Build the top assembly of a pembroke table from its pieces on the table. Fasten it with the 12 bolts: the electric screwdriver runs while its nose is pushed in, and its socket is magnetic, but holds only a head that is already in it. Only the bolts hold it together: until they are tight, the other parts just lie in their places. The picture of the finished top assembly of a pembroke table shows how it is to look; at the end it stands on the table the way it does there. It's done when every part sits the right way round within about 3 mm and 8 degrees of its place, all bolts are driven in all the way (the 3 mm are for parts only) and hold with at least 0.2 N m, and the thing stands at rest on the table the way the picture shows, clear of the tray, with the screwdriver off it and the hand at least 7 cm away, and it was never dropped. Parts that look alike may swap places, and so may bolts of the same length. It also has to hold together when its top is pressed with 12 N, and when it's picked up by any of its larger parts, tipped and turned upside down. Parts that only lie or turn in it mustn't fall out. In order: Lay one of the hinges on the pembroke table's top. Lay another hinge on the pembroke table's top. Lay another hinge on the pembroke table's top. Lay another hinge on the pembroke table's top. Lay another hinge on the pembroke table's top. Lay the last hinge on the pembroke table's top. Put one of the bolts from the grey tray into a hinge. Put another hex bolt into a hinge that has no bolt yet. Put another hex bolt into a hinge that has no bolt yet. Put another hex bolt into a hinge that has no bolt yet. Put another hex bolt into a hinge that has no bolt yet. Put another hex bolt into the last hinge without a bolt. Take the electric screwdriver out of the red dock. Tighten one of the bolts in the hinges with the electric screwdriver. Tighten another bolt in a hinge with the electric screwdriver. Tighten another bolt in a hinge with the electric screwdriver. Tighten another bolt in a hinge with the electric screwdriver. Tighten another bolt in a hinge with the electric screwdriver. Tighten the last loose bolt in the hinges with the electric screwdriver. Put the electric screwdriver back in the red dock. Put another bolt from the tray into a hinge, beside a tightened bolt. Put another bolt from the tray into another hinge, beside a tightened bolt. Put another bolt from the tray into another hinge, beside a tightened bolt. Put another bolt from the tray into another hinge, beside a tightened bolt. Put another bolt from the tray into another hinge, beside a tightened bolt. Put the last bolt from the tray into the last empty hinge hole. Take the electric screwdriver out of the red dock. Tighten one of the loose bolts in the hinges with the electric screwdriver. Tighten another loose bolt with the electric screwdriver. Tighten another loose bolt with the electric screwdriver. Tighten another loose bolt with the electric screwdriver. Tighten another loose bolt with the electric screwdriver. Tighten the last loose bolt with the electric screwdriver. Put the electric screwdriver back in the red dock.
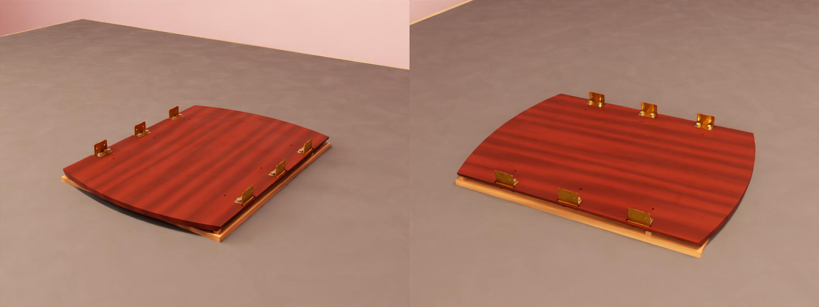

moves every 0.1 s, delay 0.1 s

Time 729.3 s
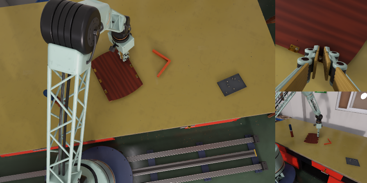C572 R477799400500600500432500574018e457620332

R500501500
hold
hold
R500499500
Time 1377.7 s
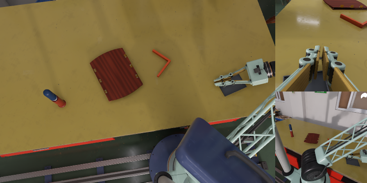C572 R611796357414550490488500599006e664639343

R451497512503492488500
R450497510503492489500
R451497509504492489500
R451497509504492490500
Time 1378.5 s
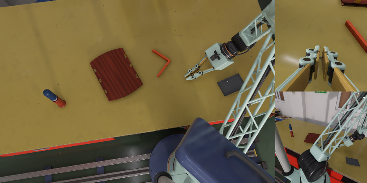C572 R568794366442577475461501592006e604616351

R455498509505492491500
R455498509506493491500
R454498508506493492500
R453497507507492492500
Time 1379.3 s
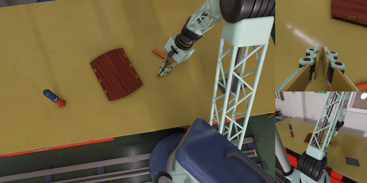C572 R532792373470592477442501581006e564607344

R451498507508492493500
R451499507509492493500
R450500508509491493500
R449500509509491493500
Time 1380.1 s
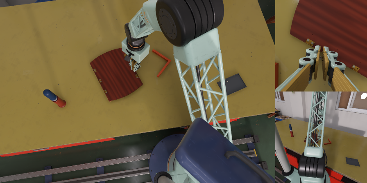C572 R491792380497600494423501564006e526607331

R491508504503498500500
R499512504
R502511503
R502506502
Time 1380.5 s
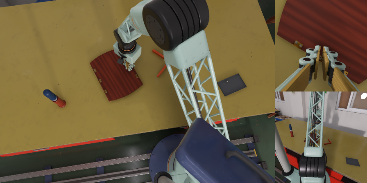C572 R485795382500600499421500561006e520610331

R501502501500500500500
hold
hold
hold
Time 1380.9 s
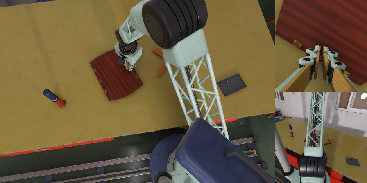C572 R486797382499600498421500561006e520611333

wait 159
R500501501
R500502502
hold
hold
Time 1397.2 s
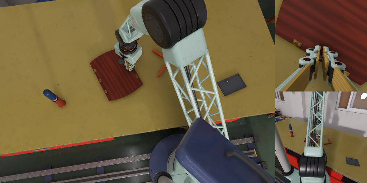C572 R486797383499600498421500561006e520611333

hold
hold
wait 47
R500501500501501499500
hold
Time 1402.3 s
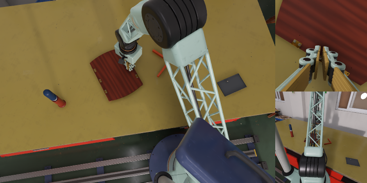C572 R486798383499600499421500561006e520612333

R500501500501501499500
R500502500
hold
R500502500
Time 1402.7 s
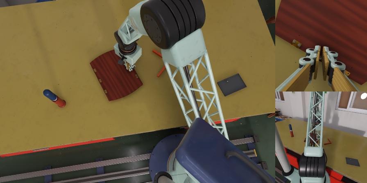C572 R486798383500600500421500562006e519612333

hold
hold
hold
hold
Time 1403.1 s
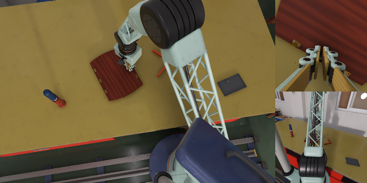C572 R486799383500600500421500562006e519612333

hold
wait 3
R500501500
R500502500
R500503500
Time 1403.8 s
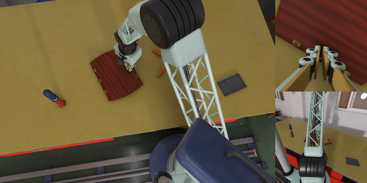C572 R486799383500600500421500562006e519612333

R500502500
hold
hold
hold
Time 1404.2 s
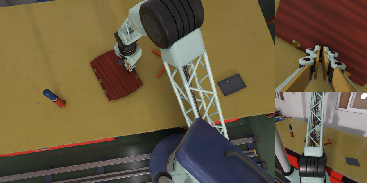C572 R486799383500600500421500562006e518612333

hold
hold
hold
hold
hold
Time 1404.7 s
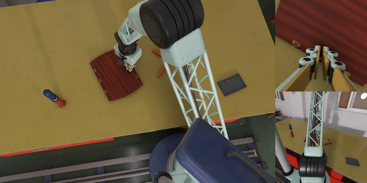C572 R486799383500600500421500562006e518612333

hold
hold
hold
hold
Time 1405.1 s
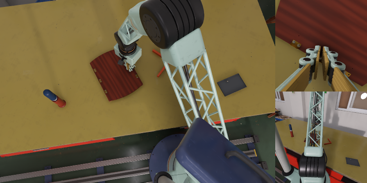C572 R486799383500600500421500562006e518612333

hold
hold
hold
hold
hold
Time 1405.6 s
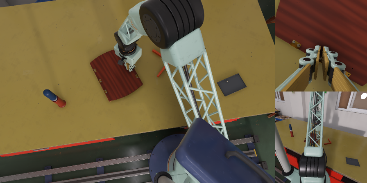C572 R486799383500600500421500562006e518612333

hold
hold
hold
hold
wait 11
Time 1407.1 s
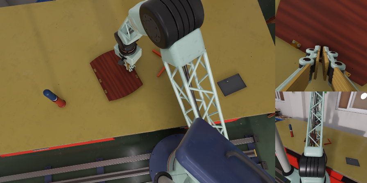C572 R486799383500600500421500562006e518612333

hold
hold
hold
hold
R500501500500500500509
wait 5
R500500500500500500514
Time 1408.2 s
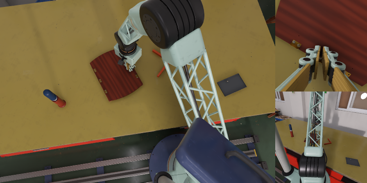C572 R486799383500600500421500562007e518612333

R500500500500500500504
hold
hold
hold
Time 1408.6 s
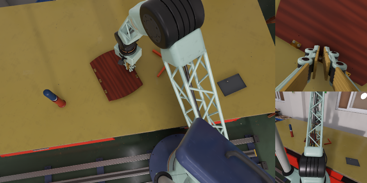C572 R486799383500600500421500562011e519612333

hold
hold
R500500500
R500498500
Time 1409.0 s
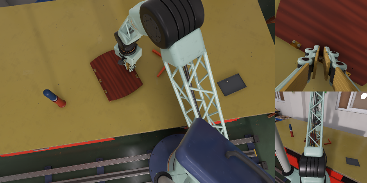C572 R486799383500600500421500562011e519612333

R500496500
R500494500
hold
hold
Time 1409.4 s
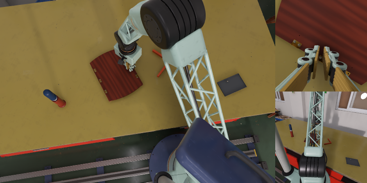C572 R486798383500600500421500562011e519611333

hold
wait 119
R499498499
R498495498
R498491496
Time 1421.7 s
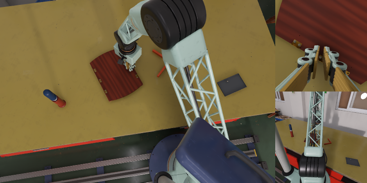C572 R486797383500600500421500562011e519611332

R500489494499501501500
R511490494497503503500
R525494495495504505500
R538496496493506507500
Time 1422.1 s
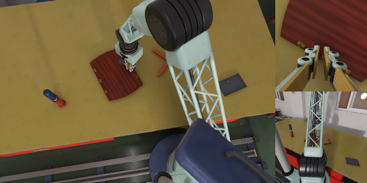C572 R488793380498600498423500564011e522608330

R545495496491508509500
R549495496491509509500
R549496497491509509500
R549497496491508510500
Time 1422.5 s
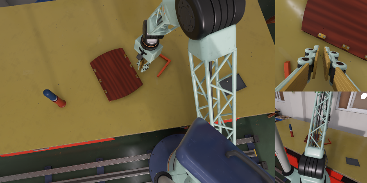C572 R507791378485598488431498572011e539605334

R549498496491508510500
R549499494492508509500
R548499493493508509500
R548500494493508509500
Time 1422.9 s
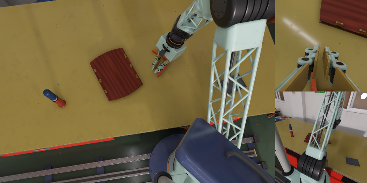C572 R527790376468593481440496580011e560605340

R548502496493507509500
R546502495493507509500
R546500493494507509500
R546498493495507509500
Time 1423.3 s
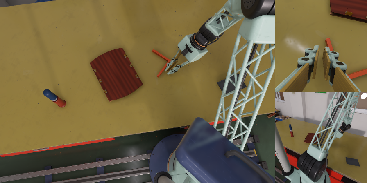C572 R547790374452585478451495587011e581608346

R546499494495507509500
R547500495494507510500
R549501495494507510500
R550503496495507510500
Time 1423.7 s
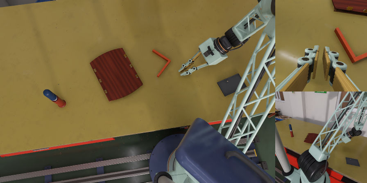C572 R567789371438575479462494592011e605614349

R550504495496507510500
R550505495496507511500
R550504494496507511500
R550505493497508511500
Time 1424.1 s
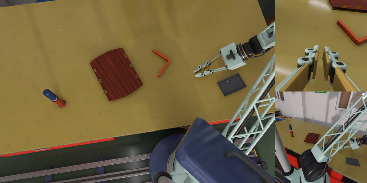C572 R588790369424563483474494596011e631623350

R549505492497508511500
R549505492498508512500
R549505492498507512500
R549506492498507512500
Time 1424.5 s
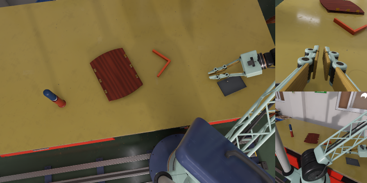C572 R608792366413549492487493599011e657636346

R548507493499507512500
R546507493499507511500
R541508494500507510500
R532510495500505508500
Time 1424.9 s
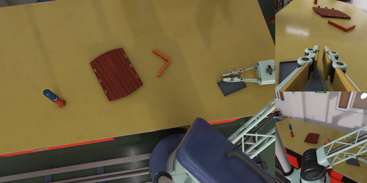C572 R629794363406534501499493600011e680651339

R519512497500503505500
R508511499
R501508500499500501500
R500505500
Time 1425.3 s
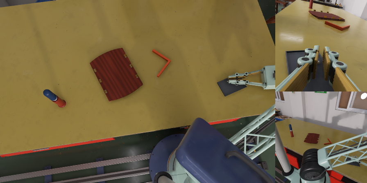C572 R636799361404527505504493600011e691663336

hold
hold
hold
hold
hold
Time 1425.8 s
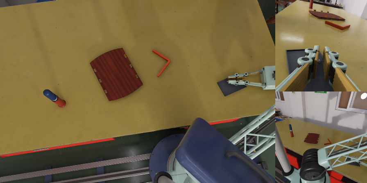C572 R636799361404527505503493600011e691663336

hold
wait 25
R499502501501495500500
R498505501501492500500
R498507502500494500500
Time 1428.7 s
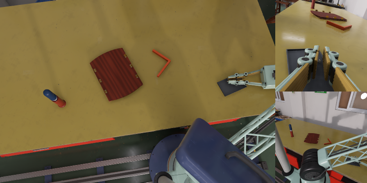C572 R636800361404527502499492600011e691664337

R499505500
R500504500
R500503500500500500489
hold
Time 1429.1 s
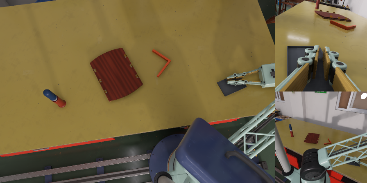C572 R635802362404527498496493600011e690666340

hold
hold
hold
hold
hold
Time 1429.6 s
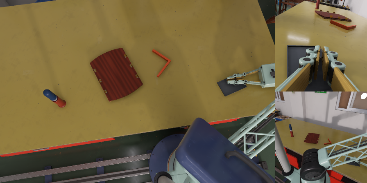C572 R635802362404527498496493600006e690667340

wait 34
R500498500
R500495500
R499492500
R498490500499499499500
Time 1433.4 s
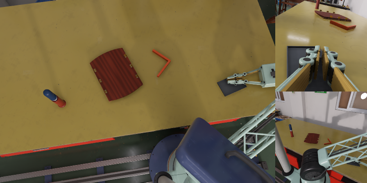C572 R635801362404527498496493600006e690666340

R493491503498497498500
R485494506495495496500
R475497510493493494500
R467498513491491492500
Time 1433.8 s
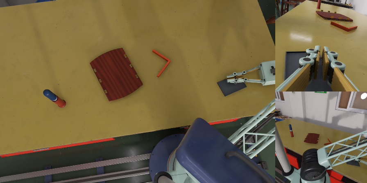C572 R632798363405530494493496600006e685661342

R462498514491490490500
R460498514491489488500
R459498513492490487500
R458498513493491487500
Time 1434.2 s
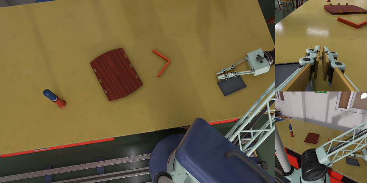C572 R617797368412540476479512597006e665653354

R458497512494491487500
R457496513495491486500
R456496513496492486500
R456497512497493485500
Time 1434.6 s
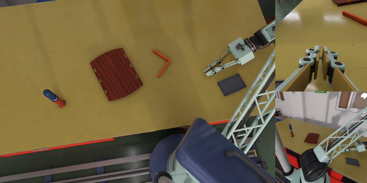C572 R597796375428555458468528591006e633641365

R455498512498493486500
R455499512499493486500
R455499512501494485500
R454498511502495485500
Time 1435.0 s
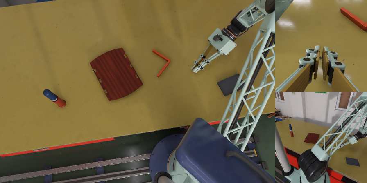C572 R581795379443565449466537586006e613636368

R453498511503495486500
R452498512504496486500
R451498511505497487500
R450498511506497487500
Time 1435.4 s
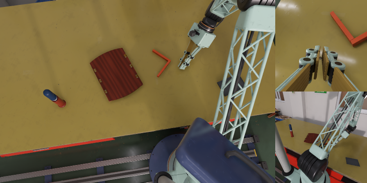C572 R562795384463577447468543584006e588629367

R451499511507498488500
R451499511507499489500
R451498511508500490500
R450497511509500491500
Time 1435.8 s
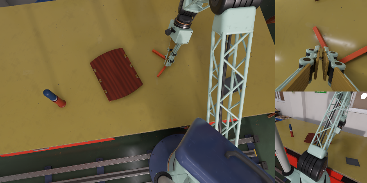C572 R541794389481586453472541587006e564624362

R450497511510501492500
R449498511511502493500
R450498512511503494500
R450499512512503495500
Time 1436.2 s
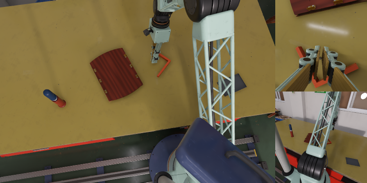C572 R520793394493593464478534592006e545620355

R450500512512504496500
R449499512512505497500
R449498512512506498500
R450498511512506500500
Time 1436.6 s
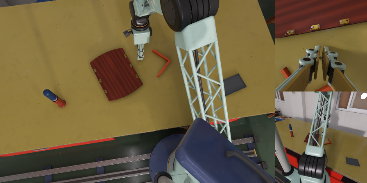C572 R499793399500598479486521597006e530619348

R453498510512506501500
R456498510511506502500
R465500509508505502500
R479505507505503502500
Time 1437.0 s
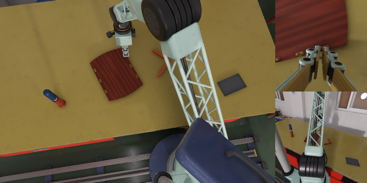C572 R478792403500600495494505600006e518618341

R492509504503502502500
R501512502
R504512501
R504508501
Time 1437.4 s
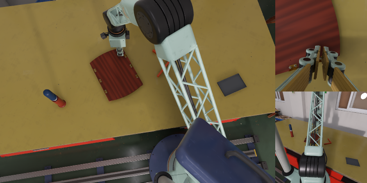C572 R472795405499600500498500600006e515620341

R502504500
hold
hold
hold
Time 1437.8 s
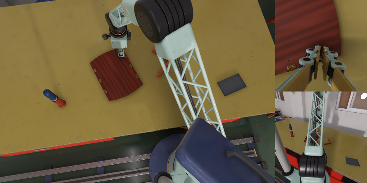C572 R473797405498600500498500600006e515621342

hold
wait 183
R502500500
R503501501
R503501501
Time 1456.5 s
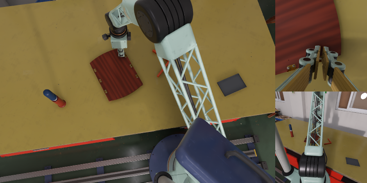C572 R474797405499600500498500600006e515621342

R501502501
R500501500
hold
hold
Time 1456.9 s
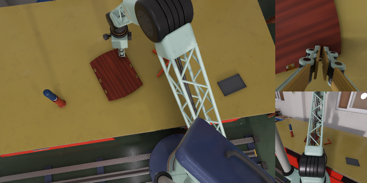C572 R474798406498600500498500600006e515621343

hold
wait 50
R500501500500500501500
R500502500
R500502500
